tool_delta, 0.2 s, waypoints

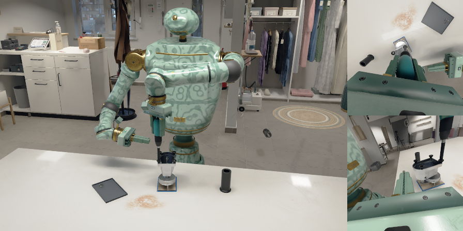R -123 584 1239, 97 13 -19, -19 0 -98, 2. L -63 475 1092, 0 100 0, -75 1 66, 34. Base. Camera 735, 0 35 94, 100 0 0

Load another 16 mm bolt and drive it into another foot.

R500501500500500500498 L500501500499501500490 B500500500
